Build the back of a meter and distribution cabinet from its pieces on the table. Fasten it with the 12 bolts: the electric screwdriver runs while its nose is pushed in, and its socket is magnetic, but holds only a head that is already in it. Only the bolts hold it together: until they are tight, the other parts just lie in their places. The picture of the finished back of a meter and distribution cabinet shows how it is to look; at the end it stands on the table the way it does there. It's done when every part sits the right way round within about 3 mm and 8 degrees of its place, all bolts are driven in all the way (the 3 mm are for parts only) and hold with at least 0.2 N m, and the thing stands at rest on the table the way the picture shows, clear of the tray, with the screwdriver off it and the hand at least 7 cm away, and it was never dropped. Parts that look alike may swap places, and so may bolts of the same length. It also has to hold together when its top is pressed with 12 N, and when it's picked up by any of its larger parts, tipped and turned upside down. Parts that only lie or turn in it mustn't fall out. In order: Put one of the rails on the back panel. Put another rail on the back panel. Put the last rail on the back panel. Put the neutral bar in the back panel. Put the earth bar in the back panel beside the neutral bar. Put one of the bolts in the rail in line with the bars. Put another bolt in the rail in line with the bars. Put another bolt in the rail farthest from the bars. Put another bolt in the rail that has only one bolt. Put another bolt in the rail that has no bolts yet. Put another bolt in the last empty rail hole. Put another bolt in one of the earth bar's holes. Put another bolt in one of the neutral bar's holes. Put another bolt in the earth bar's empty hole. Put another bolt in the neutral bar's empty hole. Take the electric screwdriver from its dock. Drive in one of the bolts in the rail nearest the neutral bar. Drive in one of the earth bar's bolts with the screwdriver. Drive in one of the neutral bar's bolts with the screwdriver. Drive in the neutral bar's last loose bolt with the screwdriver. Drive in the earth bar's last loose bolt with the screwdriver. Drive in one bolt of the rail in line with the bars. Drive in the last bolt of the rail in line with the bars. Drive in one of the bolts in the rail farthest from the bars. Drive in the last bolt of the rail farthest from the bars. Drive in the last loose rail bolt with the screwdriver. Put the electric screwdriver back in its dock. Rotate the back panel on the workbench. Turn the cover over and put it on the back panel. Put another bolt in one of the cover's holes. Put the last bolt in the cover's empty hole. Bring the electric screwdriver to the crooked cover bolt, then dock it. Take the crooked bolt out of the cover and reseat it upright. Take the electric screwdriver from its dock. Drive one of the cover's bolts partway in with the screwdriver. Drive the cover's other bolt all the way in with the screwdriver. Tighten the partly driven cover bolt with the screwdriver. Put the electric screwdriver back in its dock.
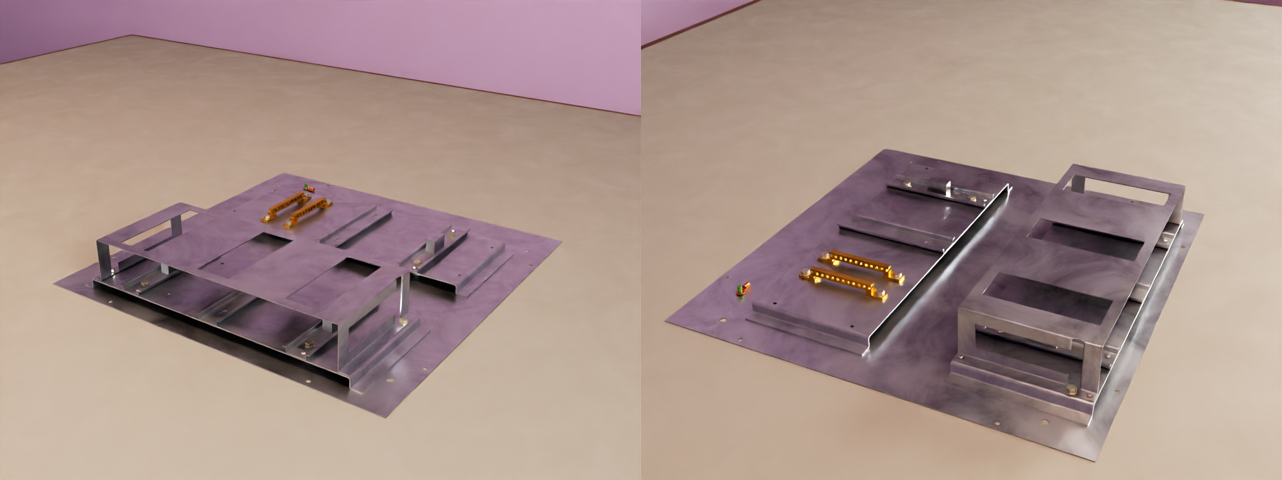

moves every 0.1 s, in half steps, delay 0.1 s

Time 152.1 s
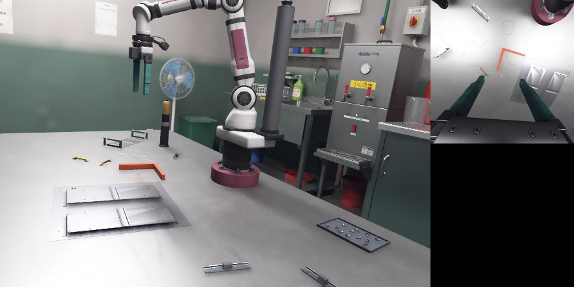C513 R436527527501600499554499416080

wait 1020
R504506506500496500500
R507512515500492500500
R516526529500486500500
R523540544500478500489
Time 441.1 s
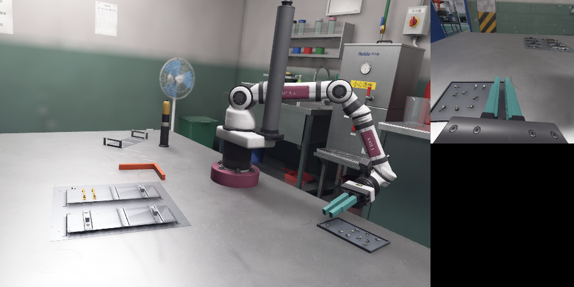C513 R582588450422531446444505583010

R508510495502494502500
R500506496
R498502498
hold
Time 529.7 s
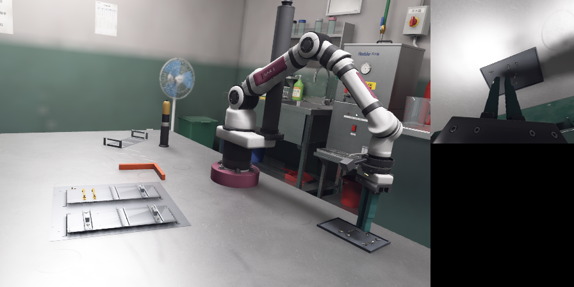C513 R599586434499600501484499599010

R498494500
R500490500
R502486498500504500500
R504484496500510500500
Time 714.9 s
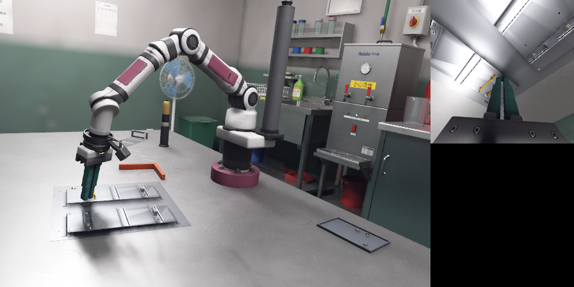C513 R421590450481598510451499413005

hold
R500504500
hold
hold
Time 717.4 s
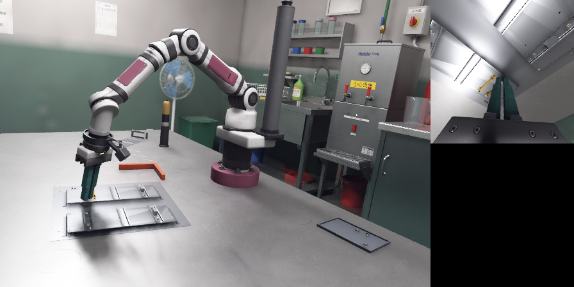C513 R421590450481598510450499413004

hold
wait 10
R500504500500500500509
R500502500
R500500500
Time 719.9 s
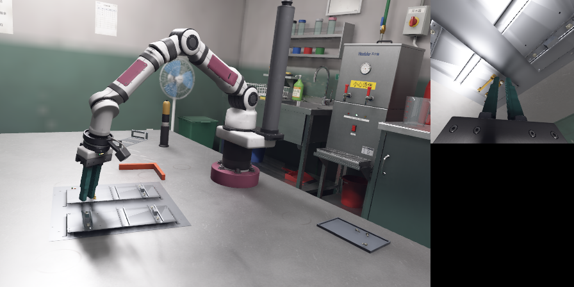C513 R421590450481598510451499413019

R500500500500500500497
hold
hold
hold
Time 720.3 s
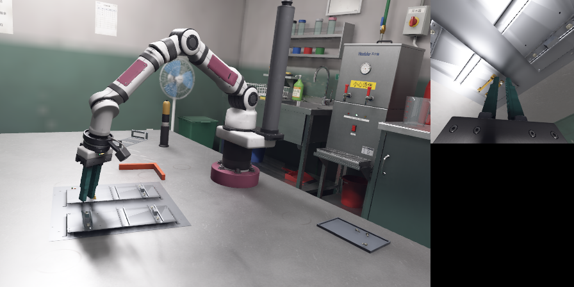C513 R421590450481598510451499413013

hold
hold
hold
hold
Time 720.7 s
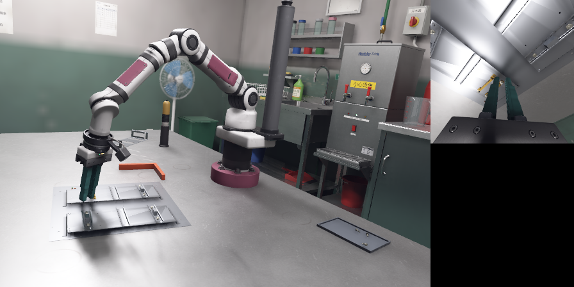C513 R421590450481598510451499413013

hold
hold
hold
hold
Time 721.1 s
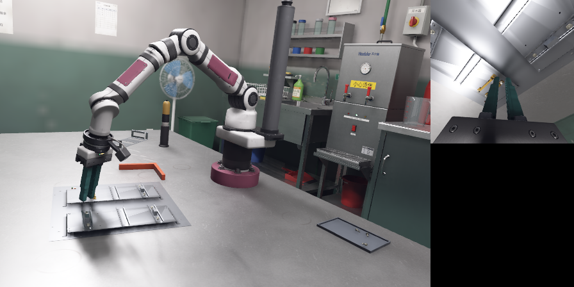C513 R421590450481598510451499413013

hold
hold
hold
hold
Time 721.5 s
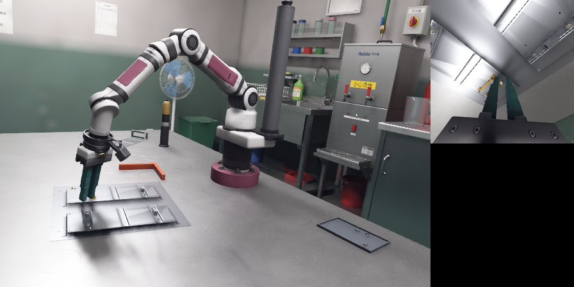C513 R421590450481598510451499413013

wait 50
R500496500
R500492502
R500482500
R502472498
R509466489502490498500
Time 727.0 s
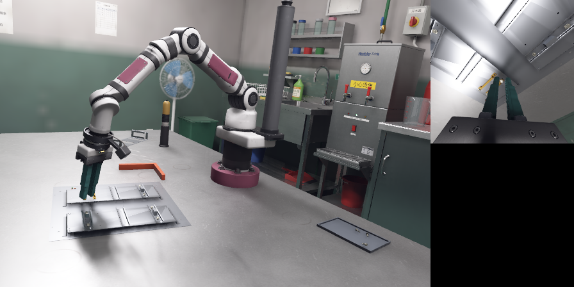C513 R421588451481598510450499413013

R518468477502478498500
R533474458504464496500
R552480442506448494500
R567484433508438495500
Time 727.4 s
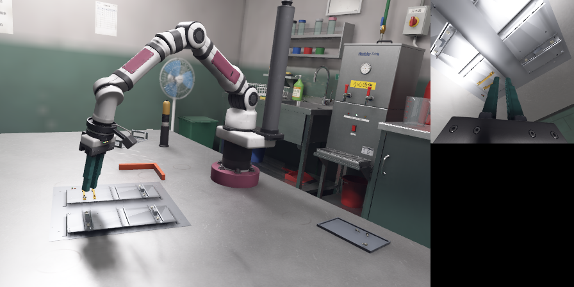C513 R425581445481598509465501406013

R577486432509432493500
R583490434509430493500
R585494436509430493500
R587496440509428493500
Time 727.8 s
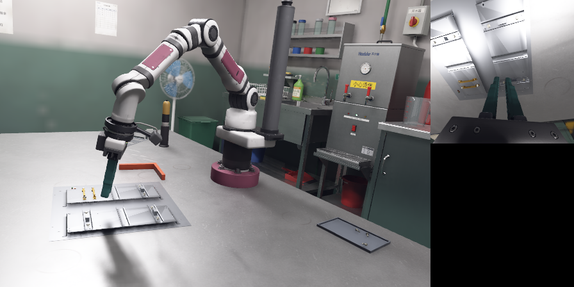C513 R439578431481598506508508401013

R591496443509428493503
R594496451506428494500
R595498459506428494497
R597500463508428495500
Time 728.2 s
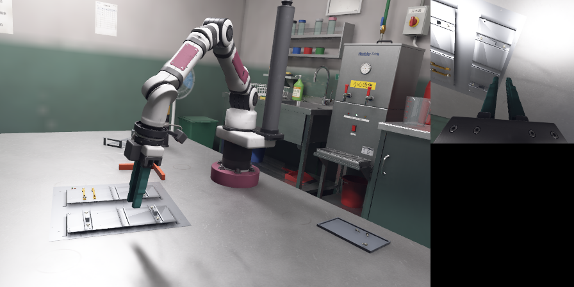C513 R461577416483599502564513424016

R597500463508430495500
R601500463506430494497
R603500466506428494500
R603500470508428497500
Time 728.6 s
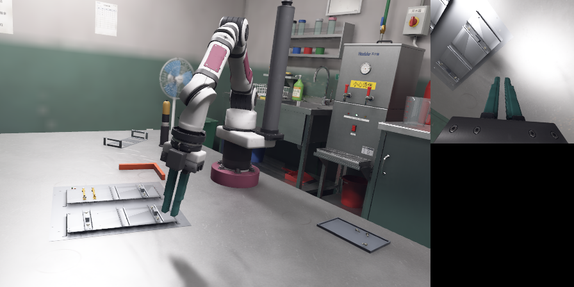C513 R483577408486599500594514468010

R600502475506428496500
R602502483506428496500
R603502490506428496500
R603502494506428496500
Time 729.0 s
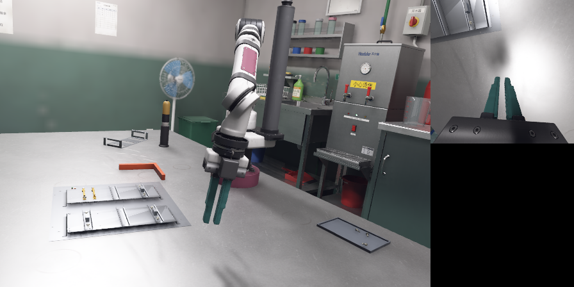C513 R506577403488599498597512523010

R600500497506428496500
R600500501506428496500
R600504505506428496500
R599506511506428498500
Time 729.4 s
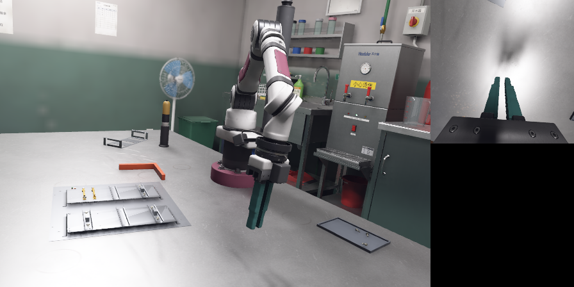C513 R529577402491600498571508570010

R597504519504428498500
R598504525504428496500
R602504530506428496500
R602504534506428498500
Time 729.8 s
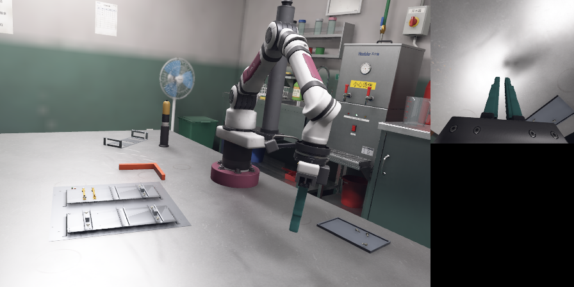C513 R551578407493600497524505597010

R597506539504428498500
R595508541504428496500
R593510543504428496500
R591512547504428498500
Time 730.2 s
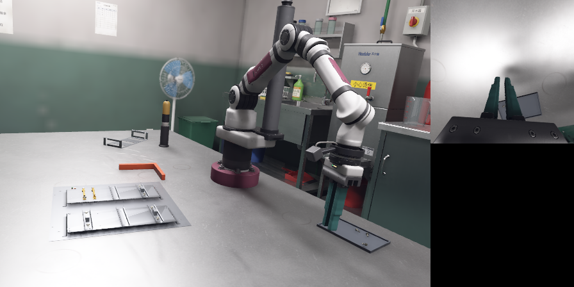C513 R572579416495600497470501595010

R586512551504428498500
R582512554504428496500
R578514560504430496500
R570516559504436496500
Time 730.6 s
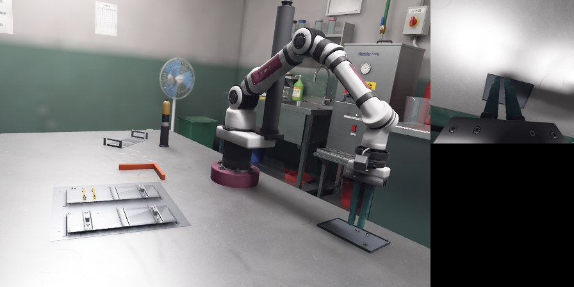C513 R591581428497600498425499566010

R557516548502446498500
R540516535502462498500
R523516520502480498500
R510512507502492498500
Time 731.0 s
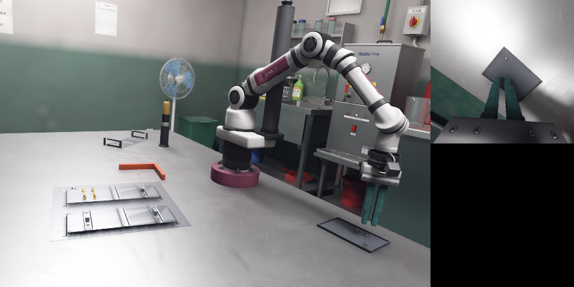C513 R602585439498600499405499531010

R502506500500496498500
hold
hold
hold
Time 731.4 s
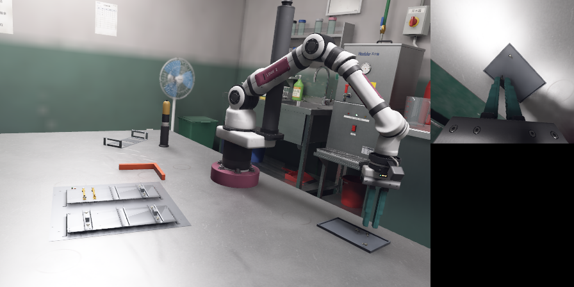C513 R603586440499600500403500526010

R500502500
hold
R500500500
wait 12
R500502500500502500500
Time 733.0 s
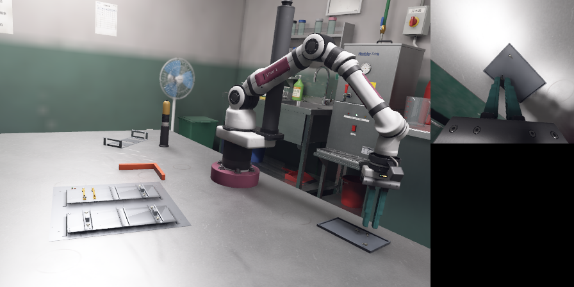C513 R603586440499600500404500526010

R500506500
R500514500500502500500
R500520500500504500500
R500522500500504500500
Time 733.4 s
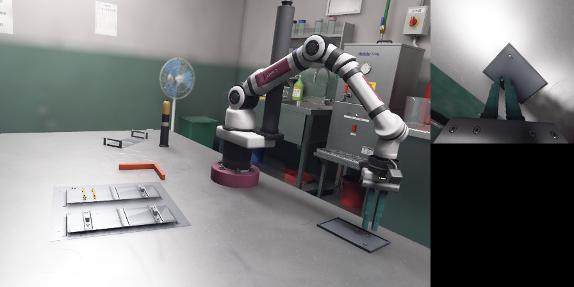C513 R603589440499600500404499528010

R500522500500504500500
R500518500
R500510500
R500504500
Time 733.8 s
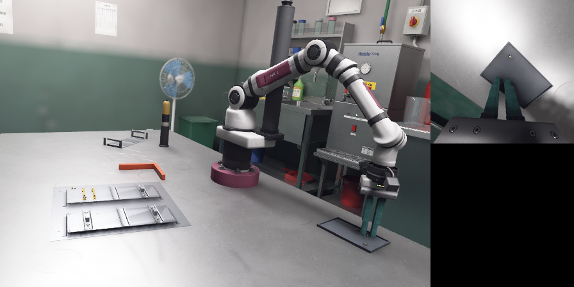C513 R603593440499600500405499530010

R500504500
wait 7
R500502500500500500497
hold
hold
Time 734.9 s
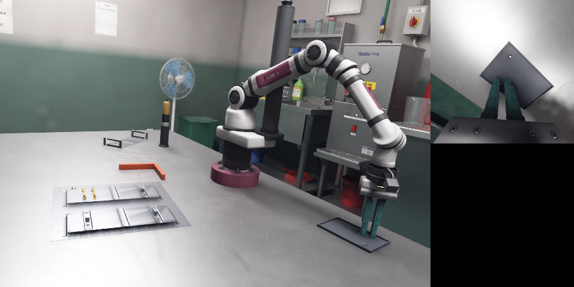C513 R603593440499600500405499530010

hold
R500502500500502500497
hold
hold
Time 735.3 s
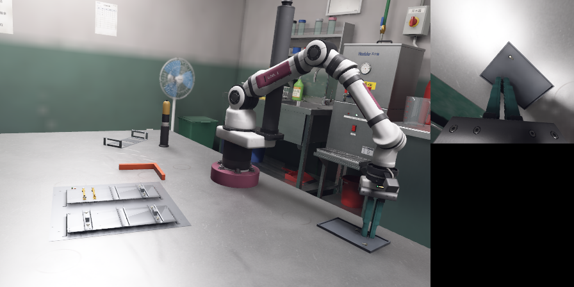C513 R604593440499600500405499531006

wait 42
R500498500
R500494500
R500486498
R496478498
R482472493500504500500
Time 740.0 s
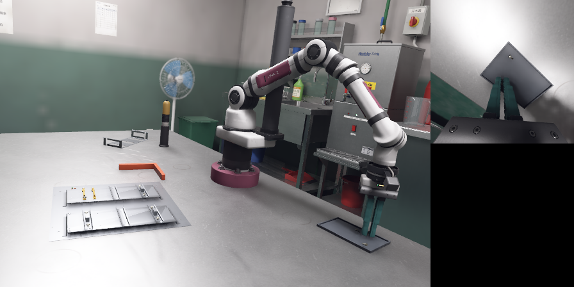C513 R604592440499600500405499531006

R467468488500508500500
R447470480502514500500
R430474475502520502500
R414480472500524502500
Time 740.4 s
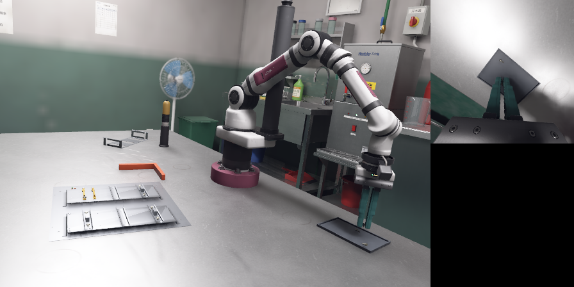C513 R597585437500600500407500537006

R404488471500526502500
R404500467500526502500
R406510465500526502500
R406518465500526502500
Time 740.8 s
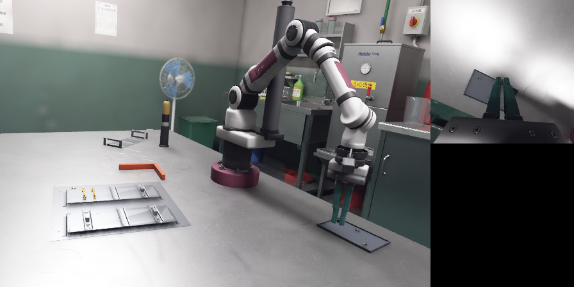C513 R580582431500600500414500552006

R408522463500524502500
R420528468500520502500
R438534473500516502500
R457534483500512502500
